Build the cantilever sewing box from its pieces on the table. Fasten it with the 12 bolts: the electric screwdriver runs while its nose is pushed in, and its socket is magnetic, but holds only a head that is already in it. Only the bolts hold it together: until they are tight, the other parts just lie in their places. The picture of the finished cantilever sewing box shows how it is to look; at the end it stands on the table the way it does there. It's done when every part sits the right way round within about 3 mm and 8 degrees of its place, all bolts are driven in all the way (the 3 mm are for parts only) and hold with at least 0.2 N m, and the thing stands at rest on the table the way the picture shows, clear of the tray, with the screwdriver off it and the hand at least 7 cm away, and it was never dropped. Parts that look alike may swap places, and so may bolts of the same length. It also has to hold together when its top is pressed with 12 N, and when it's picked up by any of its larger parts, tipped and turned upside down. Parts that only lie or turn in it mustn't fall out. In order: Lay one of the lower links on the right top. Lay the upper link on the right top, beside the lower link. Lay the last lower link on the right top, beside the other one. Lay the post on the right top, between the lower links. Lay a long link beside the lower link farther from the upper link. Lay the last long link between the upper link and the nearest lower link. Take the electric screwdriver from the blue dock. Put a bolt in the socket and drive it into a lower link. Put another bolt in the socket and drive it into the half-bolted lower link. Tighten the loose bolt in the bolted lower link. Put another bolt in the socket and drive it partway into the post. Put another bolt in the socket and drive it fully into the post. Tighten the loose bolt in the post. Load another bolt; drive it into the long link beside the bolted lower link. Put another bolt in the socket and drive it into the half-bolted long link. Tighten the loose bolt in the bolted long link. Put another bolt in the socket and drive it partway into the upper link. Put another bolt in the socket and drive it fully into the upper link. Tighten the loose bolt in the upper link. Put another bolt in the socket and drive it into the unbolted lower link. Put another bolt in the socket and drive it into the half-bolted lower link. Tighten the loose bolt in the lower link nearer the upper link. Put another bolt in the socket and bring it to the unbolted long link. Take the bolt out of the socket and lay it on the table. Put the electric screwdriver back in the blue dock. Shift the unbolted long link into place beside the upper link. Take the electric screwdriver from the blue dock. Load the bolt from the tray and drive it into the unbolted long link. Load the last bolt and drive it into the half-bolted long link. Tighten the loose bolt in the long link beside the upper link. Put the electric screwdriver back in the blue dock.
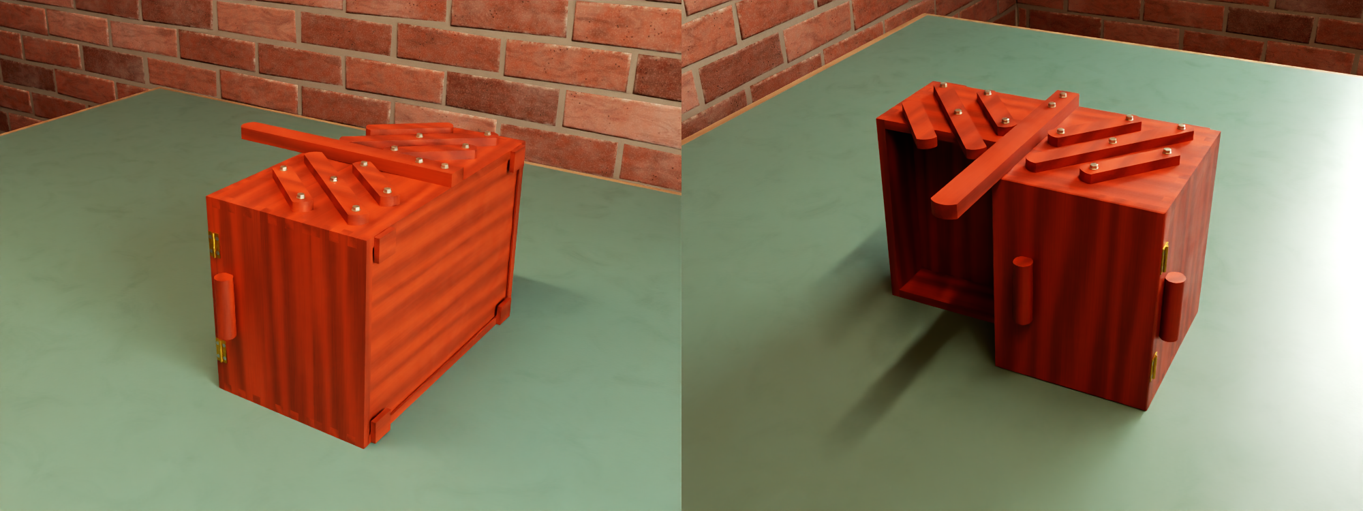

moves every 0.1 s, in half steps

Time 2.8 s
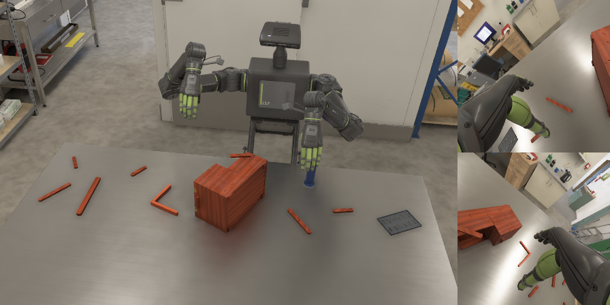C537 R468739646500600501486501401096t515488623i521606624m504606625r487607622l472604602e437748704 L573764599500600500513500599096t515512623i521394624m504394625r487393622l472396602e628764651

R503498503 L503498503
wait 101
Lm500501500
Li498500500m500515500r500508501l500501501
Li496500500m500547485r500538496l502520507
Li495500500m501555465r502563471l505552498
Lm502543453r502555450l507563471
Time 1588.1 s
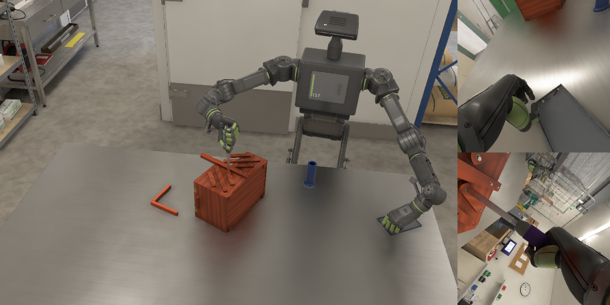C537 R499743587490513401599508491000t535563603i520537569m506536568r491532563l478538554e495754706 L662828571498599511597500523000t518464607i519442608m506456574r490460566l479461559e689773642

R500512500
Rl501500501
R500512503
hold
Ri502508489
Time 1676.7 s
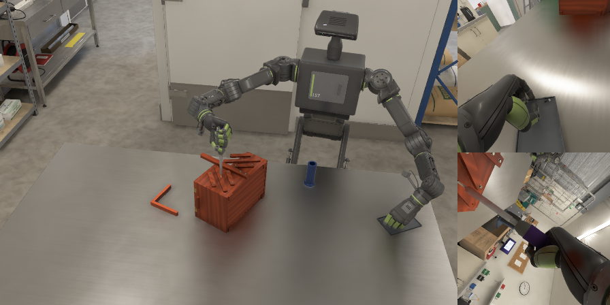C537 R492738578490512401599508491000t535563603i520537569m505536568r491533564l478538554e503745692 L662828579481596523578500562000t518464606i518442608m506457574r490460566l479461559e704785655

hold
R503500503
R501500504
Rm501508491
R500500503
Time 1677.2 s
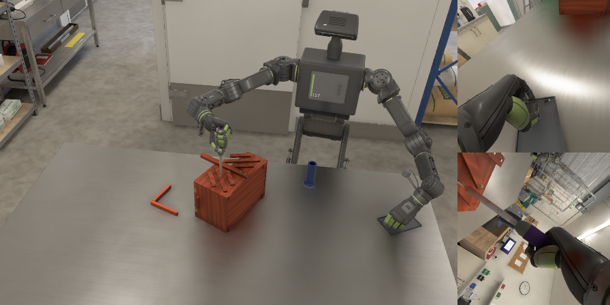C537 R492739578490512401599508491000t535563603i520537569m505536568r491533564l478538554e503745692 L662828579481596523578500562000t518464606i518442608m506457574r490460566l479461559e704785655

hold
R503496503
hold
hold
hold
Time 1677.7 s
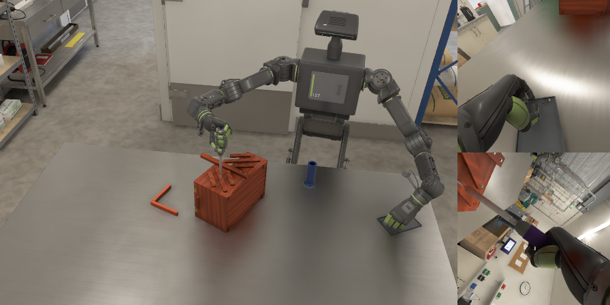C537 R492739577490512401599508491000t535563603i520537569m506536568r491533564l478538554e503745692 L662828579481596523578500562000t518464606i518442608m506457574r490460566l479461559e704785655

Rm500508490
hold
hold
Ri501507488
hold
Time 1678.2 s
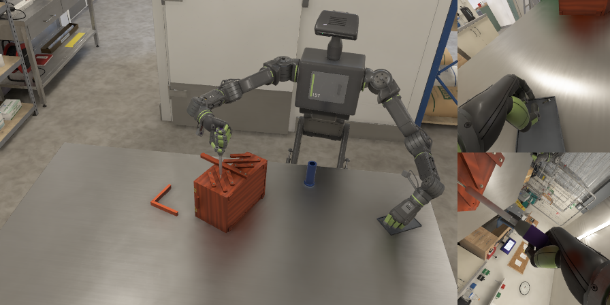C537 R492739578490512401599508491000t535563603i520537569m506536568r491533564l478538554e503745692 L662828579481596523578500562000t518464606i518442608m506457574r490460566l479461559e704785655

Rm499508491
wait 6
Rm500508491
hold
hold
hold
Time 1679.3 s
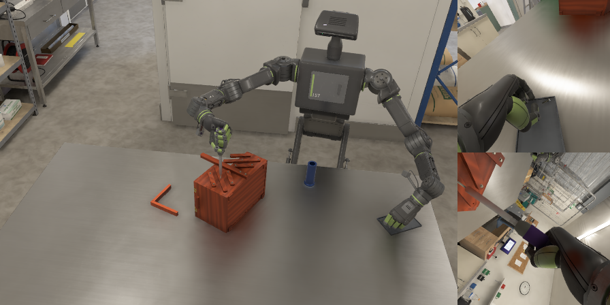C537 R492739578490512401599508491000t535563603i520537569m505536568r491533564l478538554e503745692 L662828579481596523578500562000t518464606i518442608m506457574r490460566l479461559e704785655

hold
Rm501508491
hold
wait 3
R501494504
hold
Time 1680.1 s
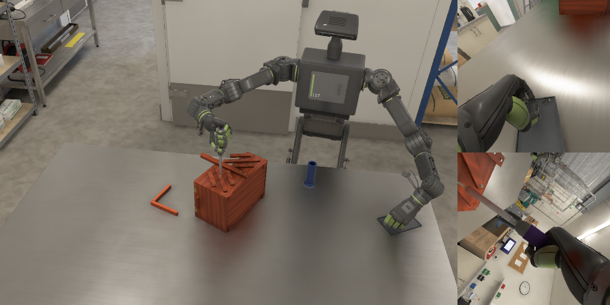C537 R492739578490512401599508491000t535563603i520537569m506536568r491533564l478538554e503745692 L662828579481596523578500562000t518464606i518442608m506457574r490460566l479461559e704785655

R501494504m500508491r499510488
hold
hold
R501498504
R501500504
R503500503
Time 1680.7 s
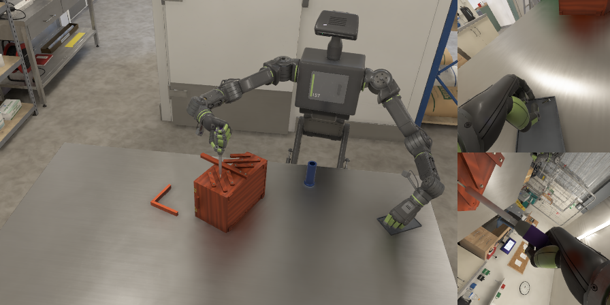C537 R492738578490512401599508491000t535563603i520537569m506536568r491532563l478538554e503745692 L662828579481596523578500562000t518464606i518442608m506457574r490460566l479461559e704785655

Ri501508489m499508491
R503500503r499510489
R503502503
R503496503
hold
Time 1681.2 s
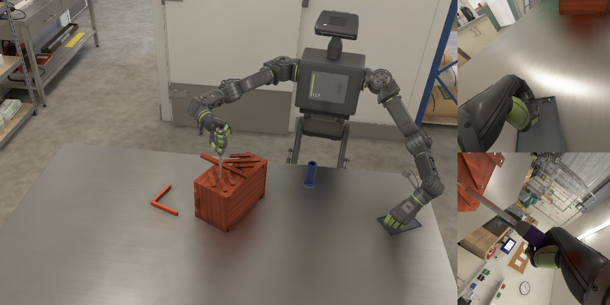C537 R492739578490512401599508491000t535563603i520537569m505536568r491532563l478538554e503745692 L662828579481596523578500562000t518464606i518442608m506457574r490460566l479461559e704785655

hold
R501496504i502507489m500508491
hold
Rm501508491
hold
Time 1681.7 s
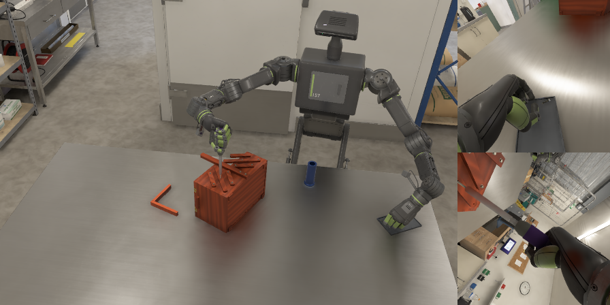C537 R492739578490512401599508491000t535563603i520537569m505536568r491532563l478538554e503745692 L662828579481596523578500562000t518464606i518442608m506457574r490460566l479461559e704785655

hold
hold
hold
hold
hold
hold
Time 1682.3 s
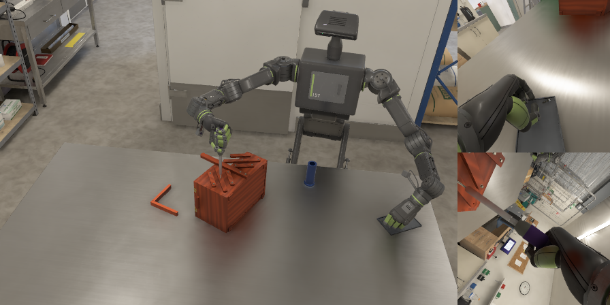C537 R492739578490512401599508491000t535563603i520537569m506536568r491532563l478538554e503745692 L662828579481596523578500562000t518464606i518442608m506457574r490460566l479461559e704785655

hold
Rm500508491
hold
Ri501508489
hold
hold
hold
Rm499508491
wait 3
Rr499511489
hold
R503494503m500508491
R503492503
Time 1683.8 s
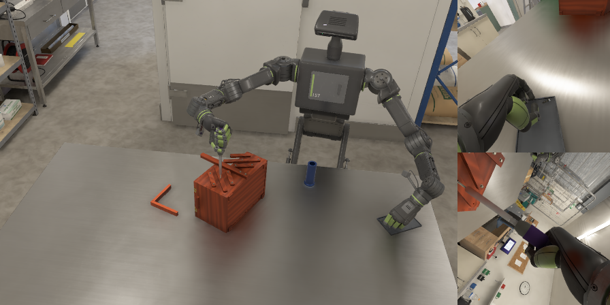C537 R492739578490512401599508491000t535563603i520537569m505536568r491533563l478538554e503745692 L662828579481596523578500562000t518464606i518442608m506457574r490460566l479461559e704785655

hold
hold
hold
R502498506m501508491
hold
R501500504
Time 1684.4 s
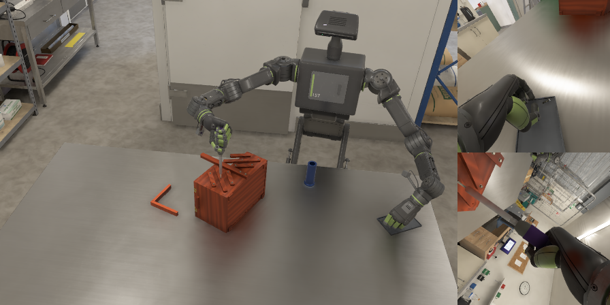C537 R492738578490512401599508491000t535563603i520537569m506536568r491533563l478538554e503745692 L662828579481596523578500562000t518464606i518442608m506457574r490460566l479461559e704785655

hold
R503500503
hold
R501500504
R501500504
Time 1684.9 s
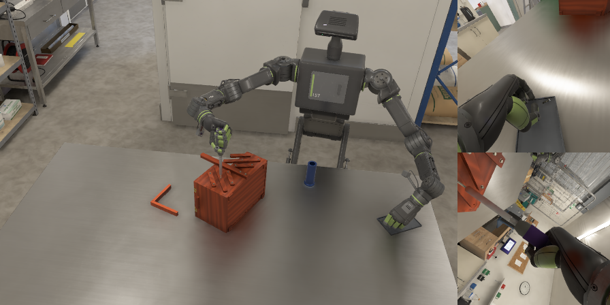C537 R492739578490512401599508491000t535563603i520537569m506536568r491533563l478538554e502746692 L662828579481596523578500562000t518464606i518442608m506457574r490460566l479461559e704785655

R503502503r500511489
R503502503m500508491
R503502503
R501502504
hold
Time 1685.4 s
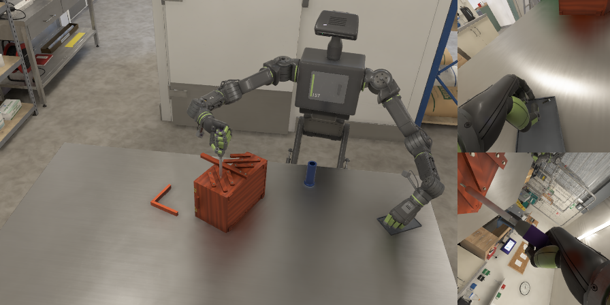C537 R492741578490512401599508491000t535563603i520537569m506536568r491533564l478538554e502747692 L662828579481596523578500562000t518464606i518442608m506457574r490460566l479461559e704785655

R501500504
Rm499508490r499510489
hold
hold
hold
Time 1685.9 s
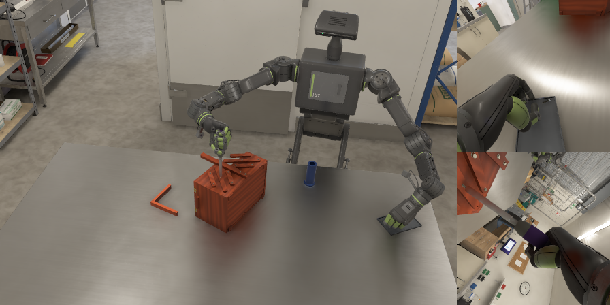C537 R492741578490512401599508491000t535563603i520537569m505536568r491533564l478538554e502747693 L662828579481596523578500562000t518464606i518442608m506457574r490460566l479461559e704785655

hold
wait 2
Ri501507488
Rm500508491
R503500503r499510489
R503506503
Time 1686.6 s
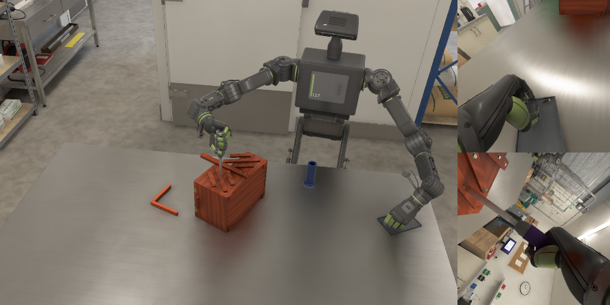C537 R492742578490512401599508491000t535563603i520537569m505536568r491533564l478538554e502747693 L662828579481596523578500562000t518464606i518442608m506457574r490460566l479461559e704785655

R501508502
R501508502
R501510502
R500510500m501508491
R500510500
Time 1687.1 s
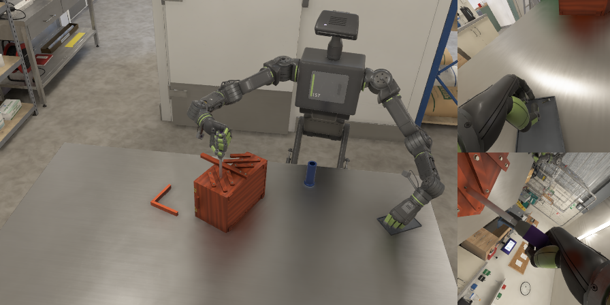C537 R492743578490512401599508491000t535563603i520537569m506536568r491533564l478538554e503747692 L662828579481596523578500562000t518464606i518442608m506457574r490460566l479461559e704785655

Rl501499500
R501510502
hold
R498512501
Rl500501500
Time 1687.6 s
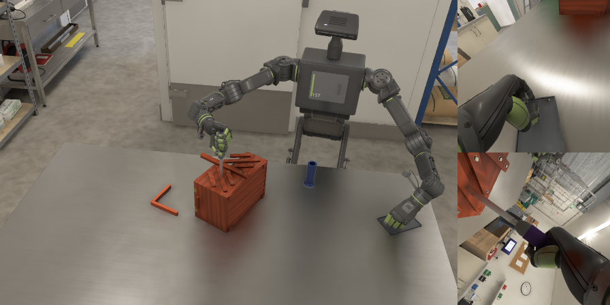C537 R492743578490513401599508491000t535563603i520537569m506536568r491533564l478537554e503747692 L662828579481596523578500562000t518464606i518442608m506457574r490460566l479461559e704785655

R498510501
Rm500508491
hold
R498512501
hold
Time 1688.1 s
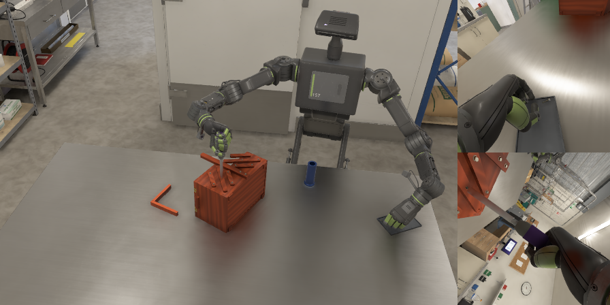C537 R492743578490513401599507491000t535563603i520537569m506536568r491533564l478538554e503747692 L662828579481596523578500562000t518464606i518442608m506457574r490460566l479461559e704785655

hold
hold
hold
Rl500499500
hold
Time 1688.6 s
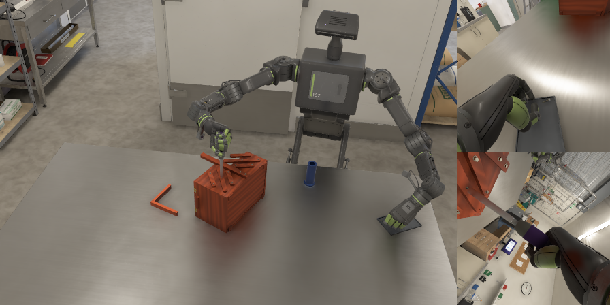C537 R492743577490513401599507491000t535563603i520537569m506536568r491533564l478537554e503747692 L662828579481596523578500562000t518464606i518442608m506457574r490460566l479461559e704785655

Ri501508489
hold
R498512501
hold
hold
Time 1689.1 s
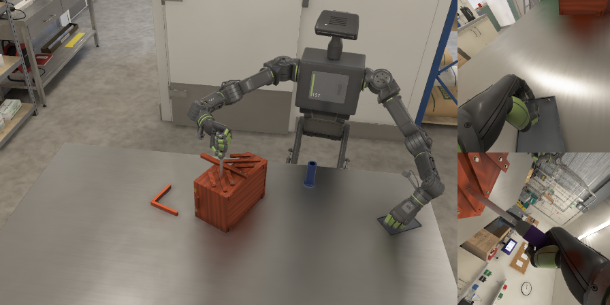C537 R492743577490513401599507491000t535563603i520537569m506536568r491533564l478537554e503747692 L662828579481596523578500562000t518464606i518442608m506457574r490460566l479461559e704785655

Rl500501500
hold
Rm499508491
Ri502507489
hold
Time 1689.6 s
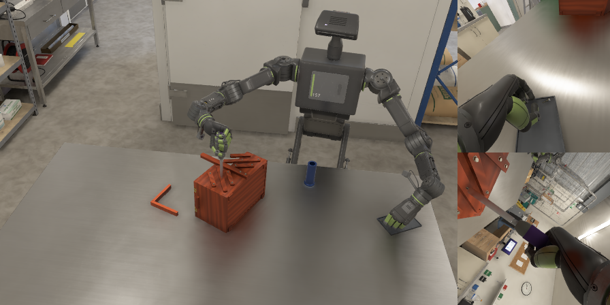C537 R492743577490513401599507491000t535563603i520537569m505536568r491533564l478538554e503747692 L662828579481596523578500562000t518464606i518442608m506457574r490460566l479461559e704785655

hold
Rm500508491
Rl501500501
hold
Rm501508491r499510488
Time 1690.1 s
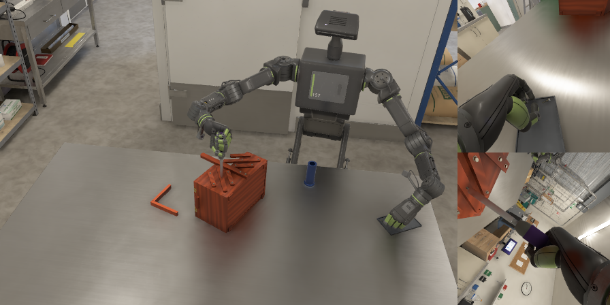C537 R492743577490513401599507491000t535563603i520537569m505536568r491533564l479538555e503747692 L662828579481596523578500562000t518464606i518442608m506457574r490460566l479461559e704785655

hold
R500510503497500503500
R500508503
R497506503l500499500
R497502503497500503500
